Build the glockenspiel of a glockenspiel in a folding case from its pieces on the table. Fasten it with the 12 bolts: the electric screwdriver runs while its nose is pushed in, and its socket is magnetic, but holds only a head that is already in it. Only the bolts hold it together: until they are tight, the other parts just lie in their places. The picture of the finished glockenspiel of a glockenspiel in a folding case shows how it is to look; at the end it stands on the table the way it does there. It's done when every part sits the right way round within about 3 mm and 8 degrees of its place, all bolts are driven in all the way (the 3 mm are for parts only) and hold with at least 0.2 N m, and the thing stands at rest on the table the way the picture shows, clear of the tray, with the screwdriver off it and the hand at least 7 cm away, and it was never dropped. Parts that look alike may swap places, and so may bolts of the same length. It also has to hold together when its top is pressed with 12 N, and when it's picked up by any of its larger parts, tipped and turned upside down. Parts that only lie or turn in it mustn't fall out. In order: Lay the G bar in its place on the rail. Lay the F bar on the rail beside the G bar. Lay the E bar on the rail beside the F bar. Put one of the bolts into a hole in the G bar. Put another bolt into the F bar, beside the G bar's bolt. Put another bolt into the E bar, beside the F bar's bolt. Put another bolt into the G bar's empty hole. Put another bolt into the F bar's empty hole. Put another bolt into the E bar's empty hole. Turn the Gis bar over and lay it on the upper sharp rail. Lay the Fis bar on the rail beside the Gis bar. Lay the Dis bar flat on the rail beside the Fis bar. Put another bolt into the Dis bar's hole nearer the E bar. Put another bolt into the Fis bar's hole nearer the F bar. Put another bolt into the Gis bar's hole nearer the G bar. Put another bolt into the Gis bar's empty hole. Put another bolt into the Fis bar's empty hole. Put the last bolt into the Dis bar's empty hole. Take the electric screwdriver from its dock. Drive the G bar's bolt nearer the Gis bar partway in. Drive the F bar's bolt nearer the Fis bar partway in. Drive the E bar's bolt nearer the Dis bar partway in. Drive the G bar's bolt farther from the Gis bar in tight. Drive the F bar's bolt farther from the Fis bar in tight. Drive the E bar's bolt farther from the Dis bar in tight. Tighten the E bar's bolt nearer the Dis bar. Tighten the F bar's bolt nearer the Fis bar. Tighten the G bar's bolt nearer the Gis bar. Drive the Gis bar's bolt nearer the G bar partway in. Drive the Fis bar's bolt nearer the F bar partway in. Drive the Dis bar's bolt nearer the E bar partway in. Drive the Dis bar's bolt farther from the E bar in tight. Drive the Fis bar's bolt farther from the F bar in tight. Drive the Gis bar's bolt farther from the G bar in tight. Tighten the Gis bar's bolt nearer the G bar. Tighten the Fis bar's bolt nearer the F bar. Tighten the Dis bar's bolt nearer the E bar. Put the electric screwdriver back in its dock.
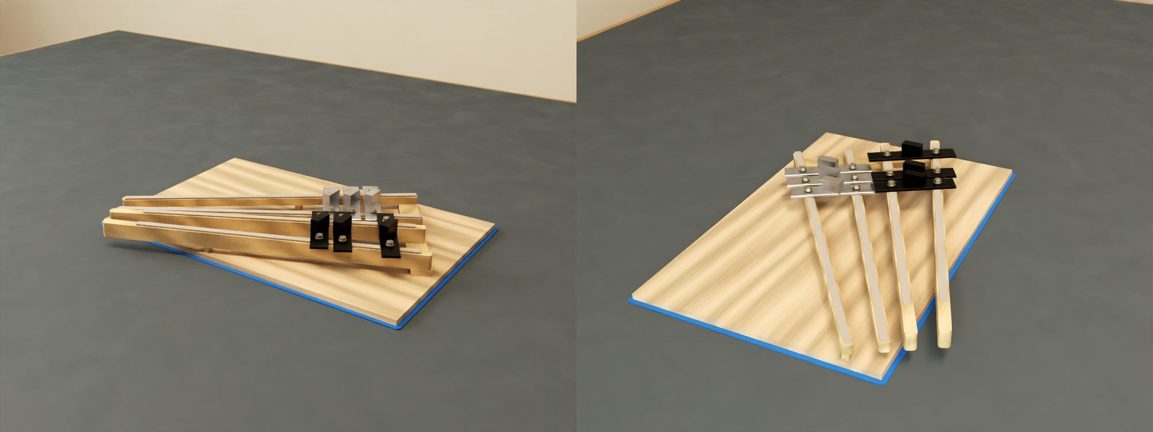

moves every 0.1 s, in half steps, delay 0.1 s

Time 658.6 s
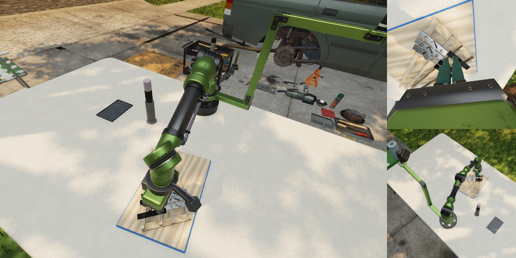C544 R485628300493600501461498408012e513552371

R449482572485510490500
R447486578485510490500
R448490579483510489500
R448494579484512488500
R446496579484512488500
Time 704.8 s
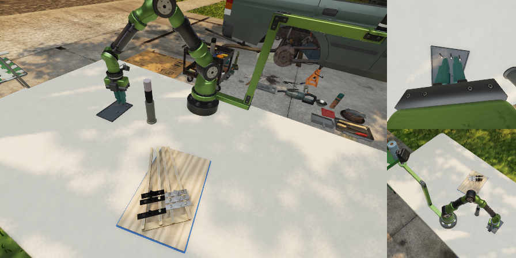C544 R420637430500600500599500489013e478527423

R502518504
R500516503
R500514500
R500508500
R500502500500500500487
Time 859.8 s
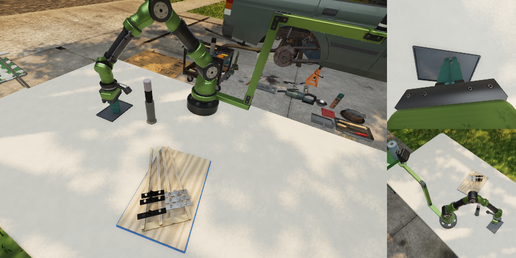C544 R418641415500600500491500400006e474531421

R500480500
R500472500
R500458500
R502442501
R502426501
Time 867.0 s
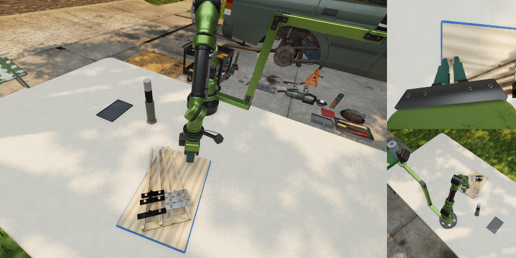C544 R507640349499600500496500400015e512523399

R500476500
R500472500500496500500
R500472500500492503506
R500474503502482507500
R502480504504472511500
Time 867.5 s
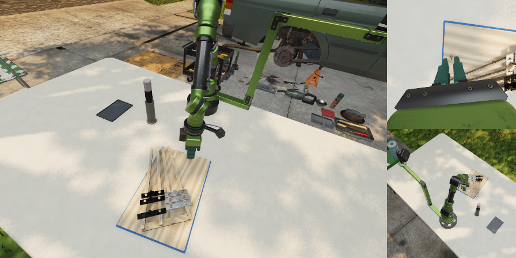C544 R508633350498600500501500400015e513520403

R501486506503460515500
R501492506506452518500
R501496506508450519500
R501498506510448520500
R499498507512448520500
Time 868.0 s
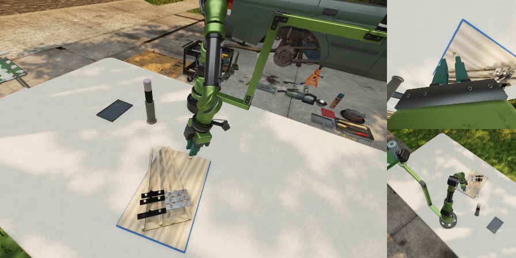C544 R508630351482598501541509409021e517518405

R499500507515448520500
R499500507515450520500
R499500504518450519500
R498500503521450519500
R498500503522452520500
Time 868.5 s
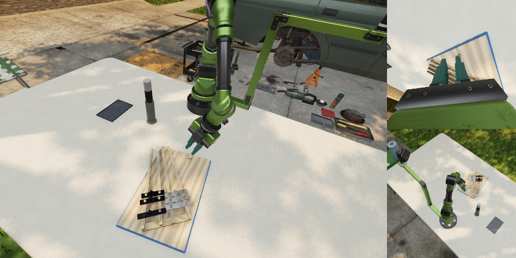C544 R507630353463593502575531441021e522519404

R498498503524454519500
R498498503526454518500
R498498503528454519500
R496498502528454519500
R497496500531456519500
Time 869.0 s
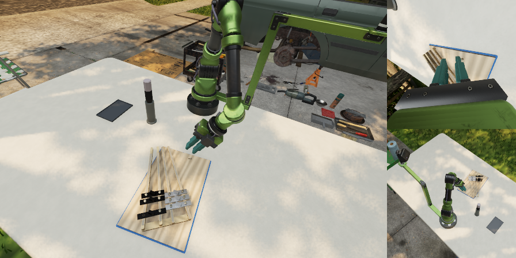C544 R507630353445584503583555488021e526521400

R498496499534458519500
R498496499534460519500
R500496500535462517500
R500496500538462517500
R498496499539462518500
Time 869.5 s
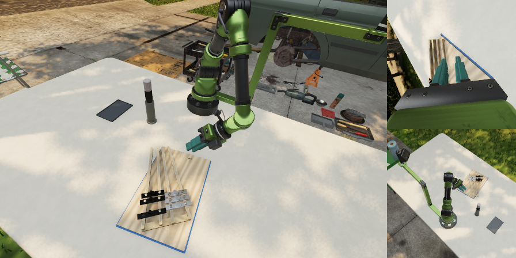C544 R506628353430572504567563538021e530524395

R500498497541464519500
R501500496541466519500
R501502496544468519500
R501502496545470517500
R502504497545472517500
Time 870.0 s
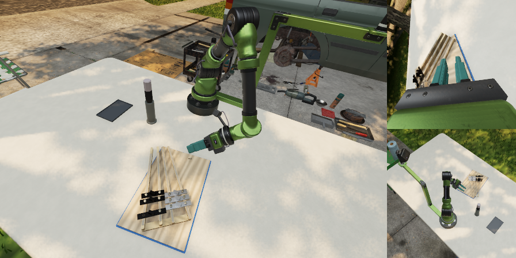C544 R506628352418556505538548579021e536530389

R504506495546474519500
R504506495546474519500
R502508494545476517500
R504512495540482514500
R504516495531486512500
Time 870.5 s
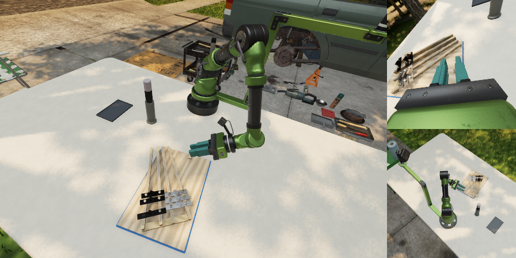C544 R507630351408540505511513598021e544538383

R502520497519490508500
R501520498510496503500
R500516500504498501500
R500510500
R500506500
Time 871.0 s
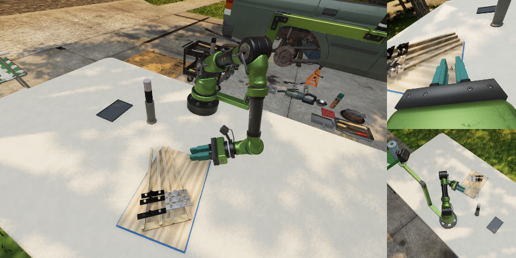C544 R507634350406534504505500600021e548545379

R500502500500500500500
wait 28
R500502500
R498504496
R497508495
R495508496
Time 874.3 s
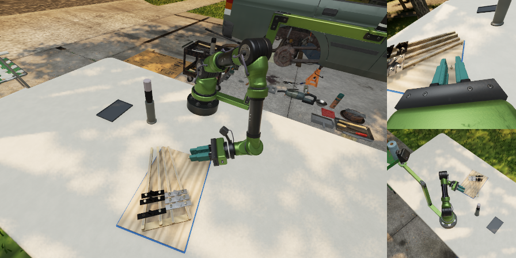C544 R507635350406534504505500600021e548546379

R497508498
R498508499
hold
hold
R502502501
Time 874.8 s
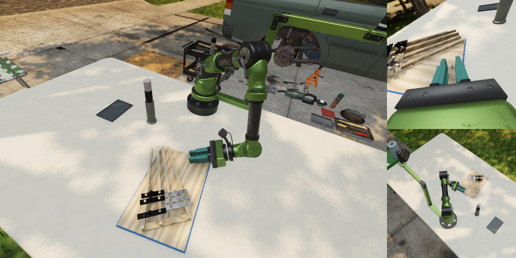C544 R507637349406534504505500600021e548547378

hold
hold
Re512500504
hold
hold
hold
R500502500
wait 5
R500502500500500500479
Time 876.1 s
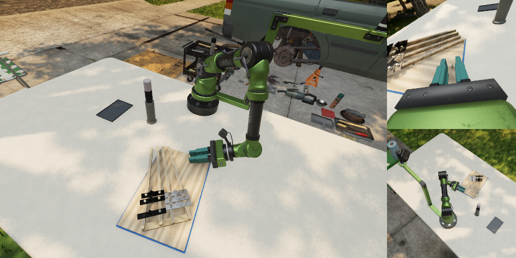C544 R507637349406534504505500600021e550547378

hold
hold
hold
hold
hold
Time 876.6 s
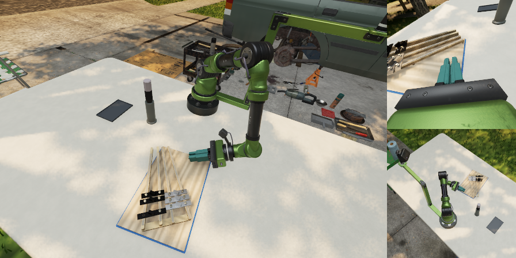C544 R507637349406534505505500600006e550548378

hold
hold
hold
hold
hold
Re511500506
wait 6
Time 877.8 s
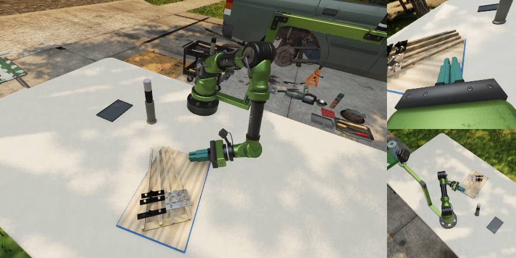C544 R507637349406534504505500600006e551548379

hold
R500498500
R500494500
R500486500
R500478500
R498472496498500496500
R491468488497502490500
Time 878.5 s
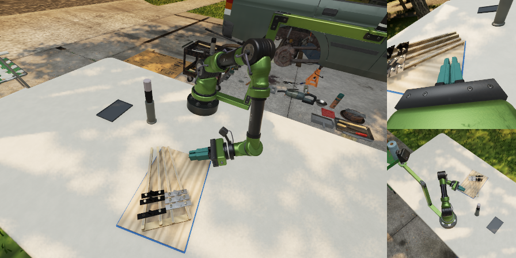C544 R507634349406534504505500600006e551545380

R483464474495502483500
R475462460493502474500
R468464447490504464500
R459470435488506457500
R456478427487508452500
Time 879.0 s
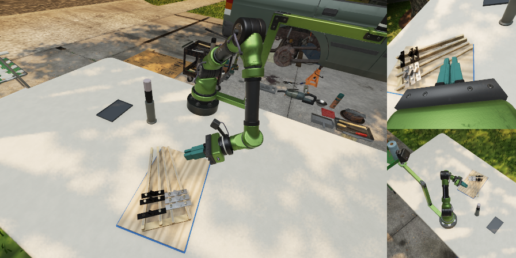C544 R501625341415553504508504600006e540534386

R454484423487510449500
R453492420487510449500
R453500417486510446500
R454504416488510445500
R456506417489512446500
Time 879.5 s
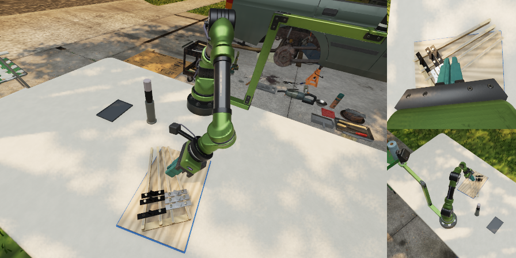C544 R489621320449586502521509597006e519532385

R458510421491512447500
R461512426493512451500
R467516438495510458500
R474520452496508466500
R483520466497506475500
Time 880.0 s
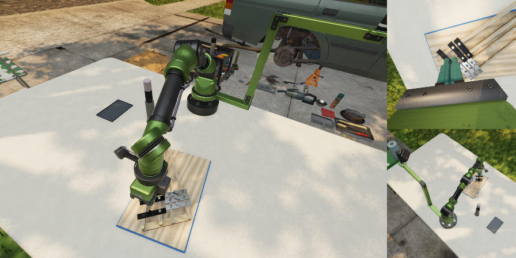C544 R477623299494600499534504594006e499553375

R490520480498504486500
R496518489499502494500
R498514496
hold
hold
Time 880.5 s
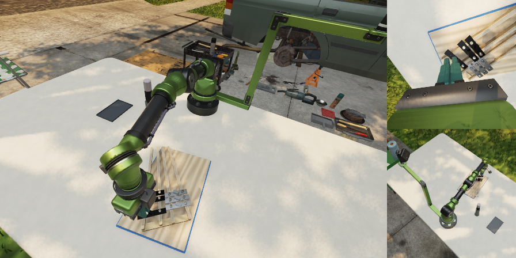C544 R475628294506600497538500593006e495568370

hold
hold
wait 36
R496502502
R492504504
R489506504
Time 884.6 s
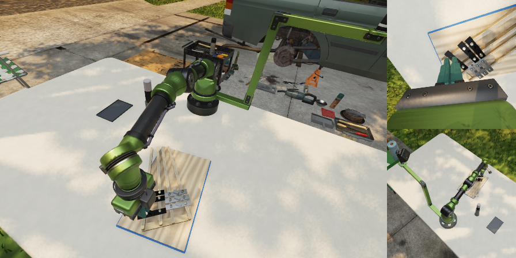C544 R474629294506600497538500593006e495568370

R489508504
R491512505
R493512502
R497510500
R500508500
